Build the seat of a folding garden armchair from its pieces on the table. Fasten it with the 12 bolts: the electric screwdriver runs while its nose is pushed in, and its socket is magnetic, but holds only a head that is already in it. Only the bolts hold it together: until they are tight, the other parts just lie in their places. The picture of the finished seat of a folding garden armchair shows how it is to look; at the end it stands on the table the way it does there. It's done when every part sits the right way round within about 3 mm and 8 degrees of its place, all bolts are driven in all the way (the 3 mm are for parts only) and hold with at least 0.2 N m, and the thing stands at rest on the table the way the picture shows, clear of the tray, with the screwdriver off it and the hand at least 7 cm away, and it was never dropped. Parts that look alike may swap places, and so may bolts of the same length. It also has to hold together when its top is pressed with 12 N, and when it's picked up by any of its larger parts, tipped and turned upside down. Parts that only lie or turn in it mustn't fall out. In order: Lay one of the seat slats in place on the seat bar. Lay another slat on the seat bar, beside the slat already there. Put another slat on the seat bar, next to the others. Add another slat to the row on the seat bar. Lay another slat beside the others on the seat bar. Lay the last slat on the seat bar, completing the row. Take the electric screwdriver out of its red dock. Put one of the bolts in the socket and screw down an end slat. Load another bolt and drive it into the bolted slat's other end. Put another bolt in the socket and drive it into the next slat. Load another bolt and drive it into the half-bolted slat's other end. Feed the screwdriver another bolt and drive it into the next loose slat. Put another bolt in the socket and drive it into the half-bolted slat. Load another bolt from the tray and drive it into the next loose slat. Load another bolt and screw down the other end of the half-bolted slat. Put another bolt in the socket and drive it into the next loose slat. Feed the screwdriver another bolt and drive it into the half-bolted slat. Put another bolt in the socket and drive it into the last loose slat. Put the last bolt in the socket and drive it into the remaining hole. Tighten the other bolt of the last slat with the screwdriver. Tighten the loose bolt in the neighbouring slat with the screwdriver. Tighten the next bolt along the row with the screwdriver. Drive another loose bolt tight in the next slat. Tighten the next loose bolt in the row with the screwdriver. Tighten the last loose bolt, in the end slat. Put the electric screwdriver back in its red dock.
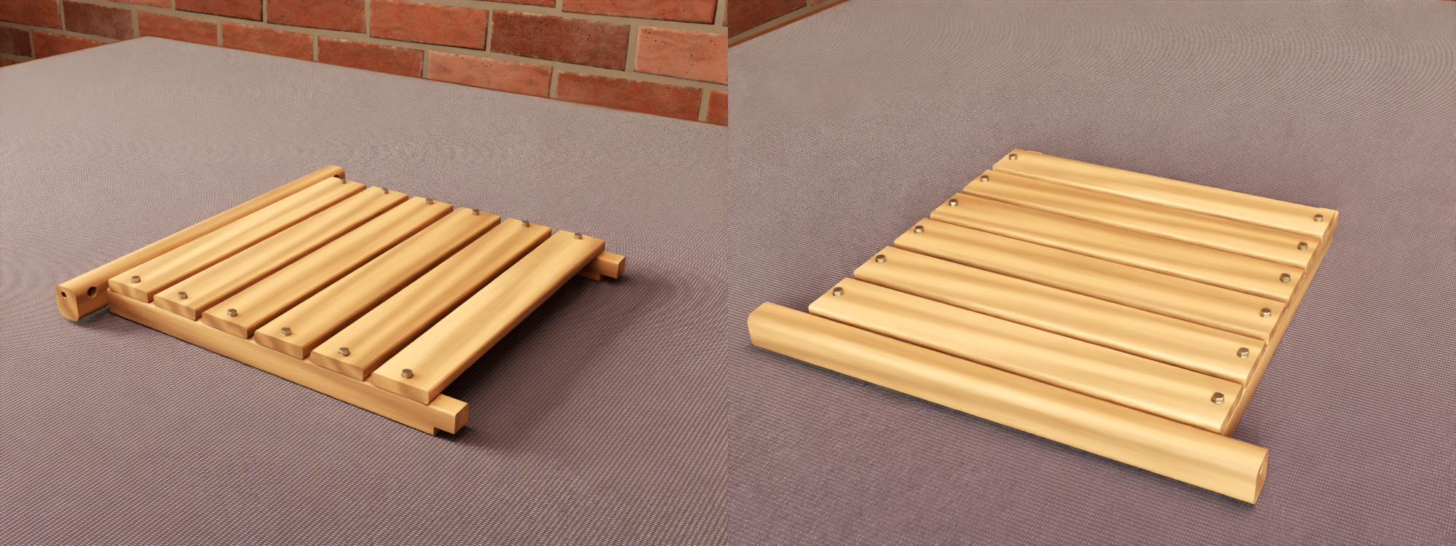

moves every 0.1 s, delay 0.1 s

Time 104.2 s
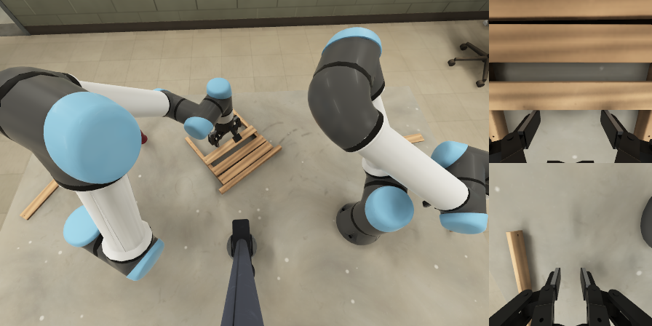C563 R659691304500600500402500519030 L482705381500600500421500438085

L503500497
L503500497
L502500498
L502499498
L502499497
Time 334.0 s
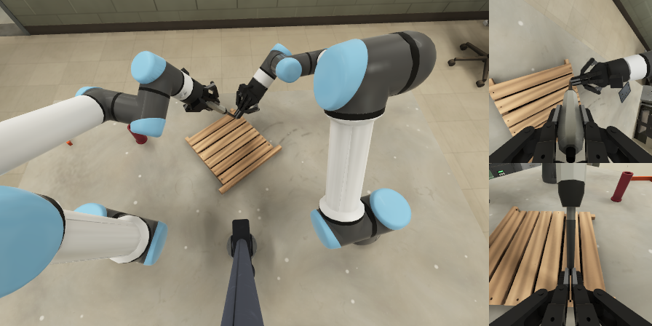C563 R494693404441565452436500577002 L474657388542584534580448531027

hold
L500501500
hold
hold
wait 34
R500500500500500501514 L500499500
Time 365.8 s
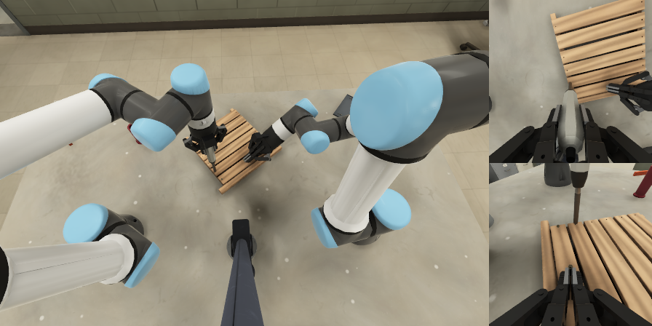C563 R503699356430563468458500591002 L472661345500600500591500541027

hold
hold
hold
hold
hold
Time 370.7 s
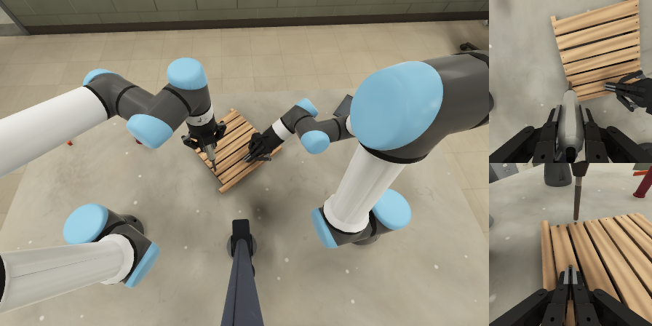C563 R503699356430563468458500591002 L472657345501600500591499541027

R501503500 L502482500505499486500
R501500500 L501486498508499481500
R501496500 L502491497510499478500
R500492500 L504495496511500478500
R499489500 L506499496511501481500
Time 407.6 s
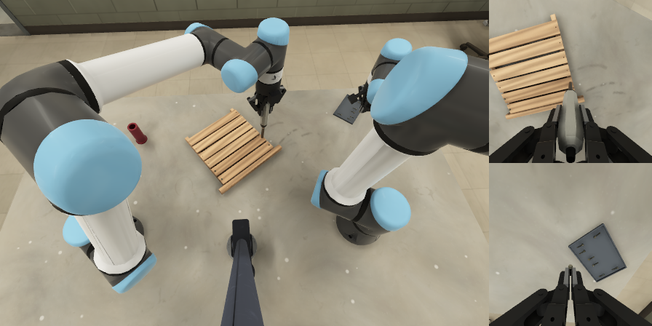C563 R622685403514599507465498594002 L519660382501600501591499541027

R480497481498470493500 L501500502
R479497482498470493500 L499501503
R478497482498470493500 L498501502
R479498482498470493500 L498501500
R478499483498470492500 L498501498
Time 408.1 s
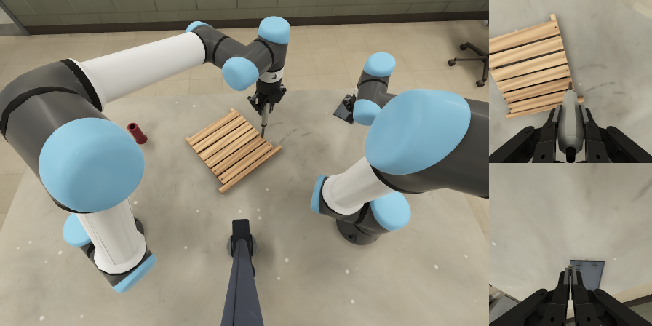C563 R611684393521597514423508563002 L520660383500600500591500541027

R477499483497470492500 L500501496
R477499484497470491500 L502501497
R477499484498470491500 L504501499
R476500485498471491500 L503501502
R476500485497471491500 L500501504
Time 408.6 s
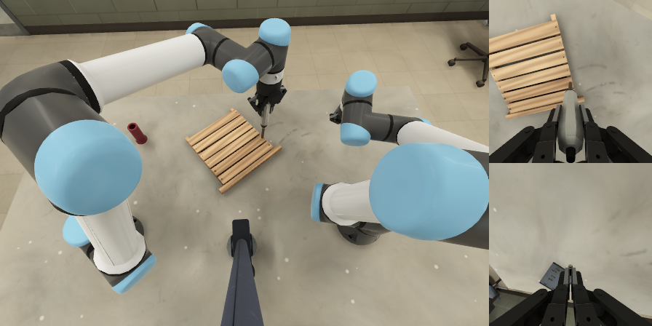C563 R599683384526594523404524510002 L520660382500600501591499541027

R476500485497471490500 L498501503
R476500486497471489500 L496501500
R476500487497471489500 L497501497
R476501487497471489500 L499501496
R475501487498471489500 L501501497
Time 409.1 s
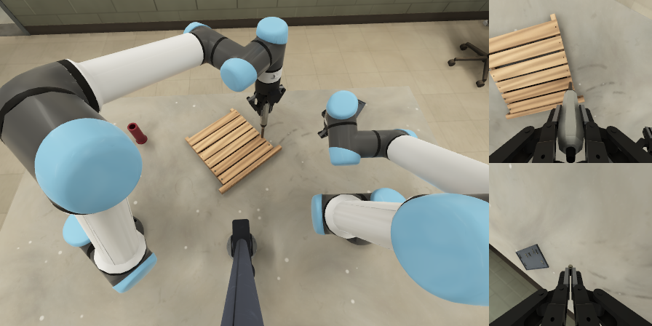C563 R584683376529589535423543453002 L519660383502600500591499541027

R474501488498472488500 L502501499
R474501489498472487500 L502502501
R474502489498472487500 L501502501
R474503490498472487500 L500502501
R473503490498472486500 L500503500
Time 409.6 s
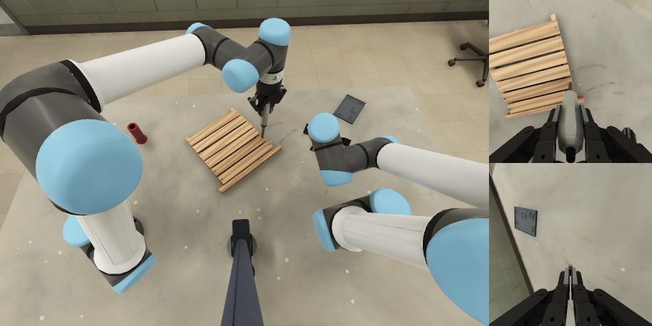C563 R570683369527584546470553421002 L520660382500600501591500541027

R474503491499473486500 L500504500
R474504491499473485500 L500504500
R473505492499473485500
R472506493499473485500
R472505494500474484500 L501504500
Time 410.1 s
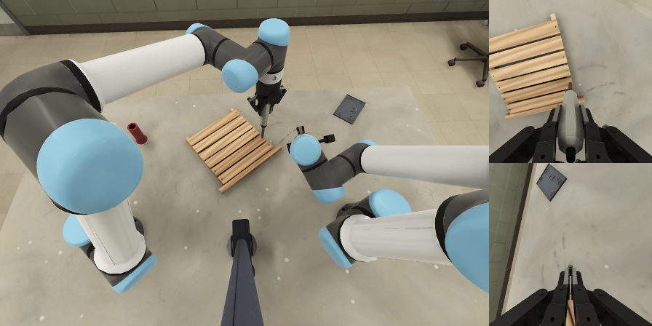C563 R555685364524578557529551419002 L519661383501600500591499541027

R472505495501474483500
R472506497500474483500
R473506498501474483500 L500503500
R472507500501474483500
R472508502502475483500
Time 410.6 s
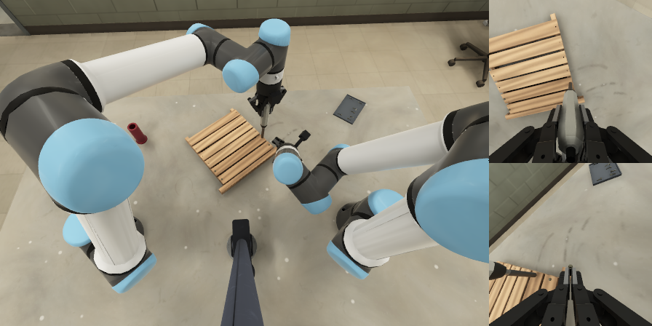C563 R541688362518572567573535442002 L520661383500600500591500541027

R473509505502476482500 L500504500
R474509507503477483500
R477510509502482487500
R479511511502488492500
R485512510501493496500
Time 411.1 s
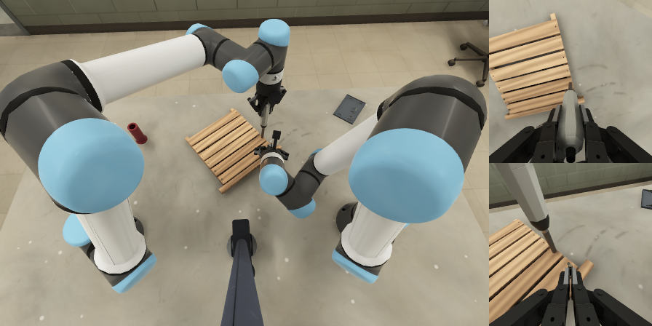C563 R525692365509565575599505484002 L520661383500600500591500541027

R491512507501497498500
R496511504
R498509502
R499507501
R500506501
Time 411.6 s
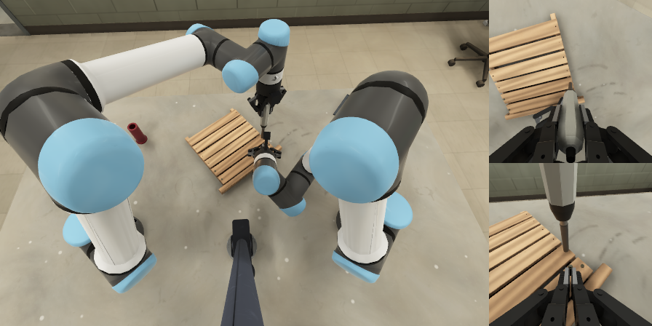C563 R520698368507564577600500490002 L519661383500600500591500541027

R500504501
R500504500
hold
hold
R500505500
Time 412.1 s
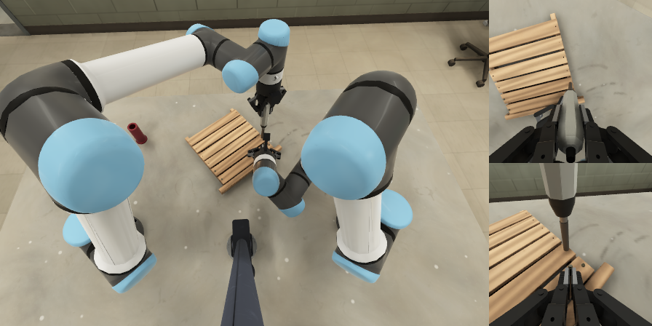C563 R520699368507563577600500490002 L519661383500600500591500541027

hold
hold
hold
hold
hold
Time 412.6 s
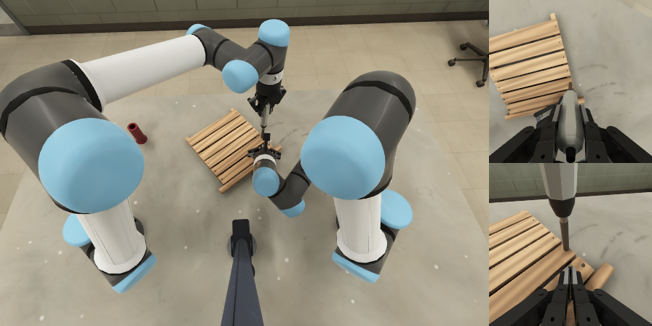C563 R520699368507563577600501490002 L519661383500600500591500541027

hold
hold
hold
hold
hold
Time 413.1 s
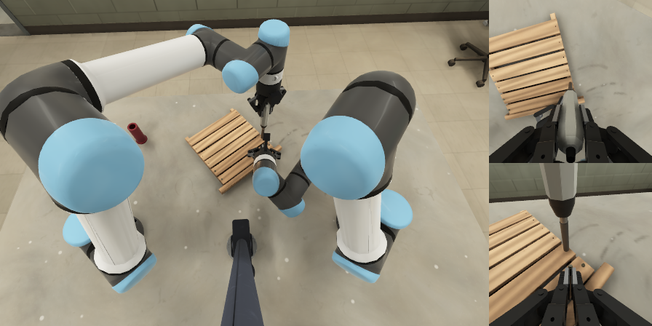C563 R520699368507563577600501490002 L519662383500600500591500541027

hold
L501503500
L501504500
L500504500
L500504500
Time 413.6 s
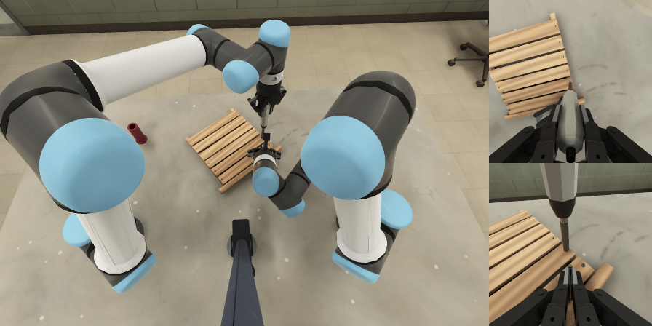C563 R520699368507563577600500490002 L520662383500600500591500541027

hold
hold
hold
hold
L500504500
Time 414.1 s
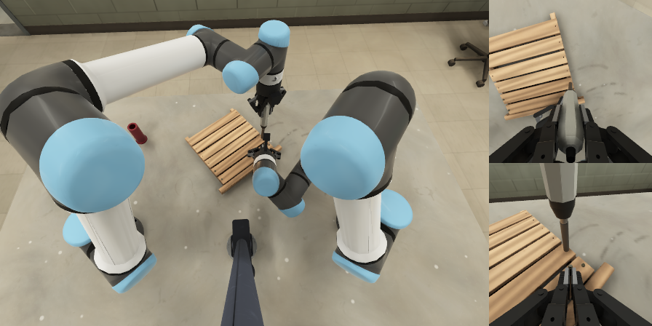C563 R520699368507563577600501490002 L520662383500600500591500541027

hold
hold
hold
hold
hold
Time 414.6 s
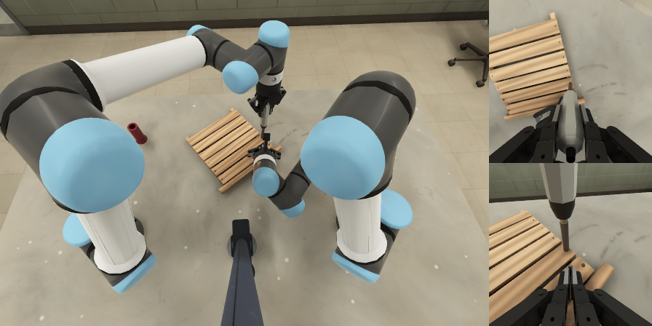C563 R520699368507563577600501490002 L520662383500600500591500541027

hold
L501504500
hold
L500504500
hold
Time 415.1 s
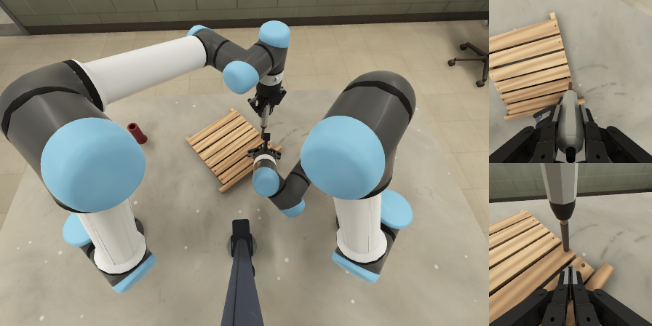C563 R520699368507563577600501490002 L520662383500600500591500541027

hold
hold
hold
hold
hold
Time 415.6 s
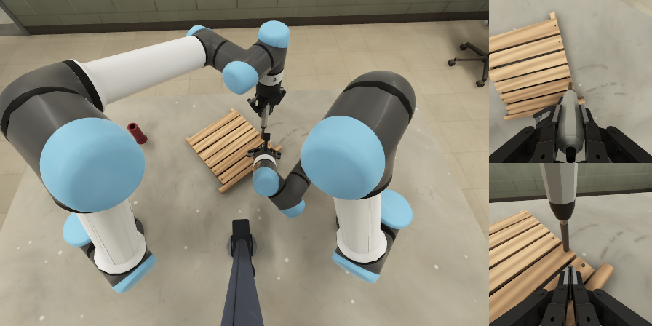C563 R520699368507563577600501490002 L520662383500600500591500541027

hold
hold
hold
hold
hold
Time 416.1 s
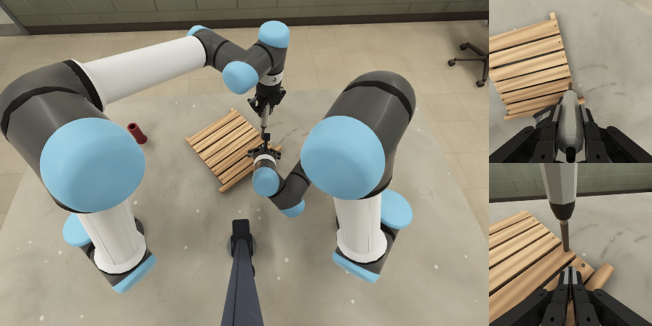C563 R520699368507563577600501490002 L520662383500600500591500541027

hold
hold
hold
hold
hold
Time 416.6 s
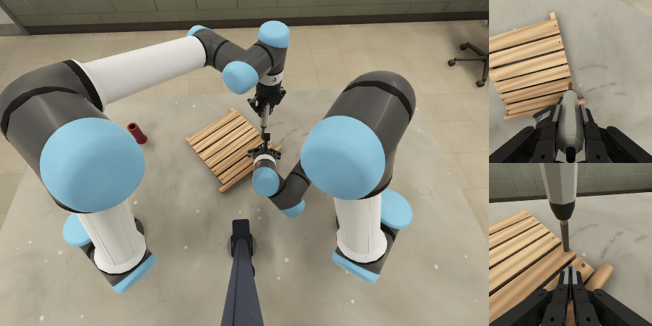C563 R520699368507563577600501490002 L520662383500600500591500541027

hold
hold
hold
hold
L501503500
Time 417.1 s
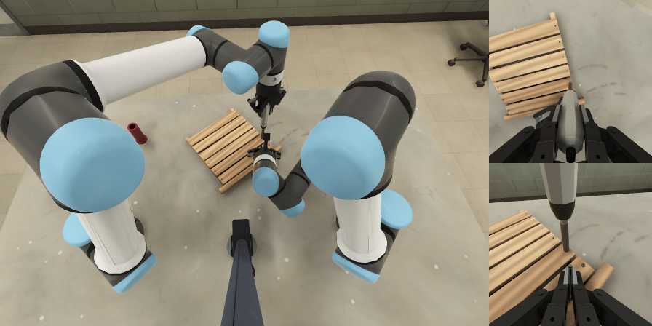C563 R520699368507563577600501490002 L520662383500600500591500541027

L501501500
L500498500
L500494500
L501488501499500500500
L502480503497500500500
